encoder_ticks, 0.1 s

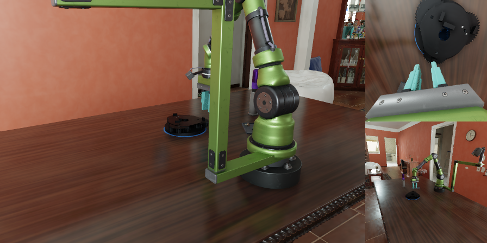R joints 1 21 -13 112 -6 56 54, 374 -68 852, 1 3 -100, 100 6 1, 28. Camera -494 604 1175, 80 -51 -33, -54 -84 0
2055,2281,1904,3324,1975,2688,2661,28

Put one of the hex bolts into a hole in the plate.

2059,2268,1859,3352,1996,2682,2772,32
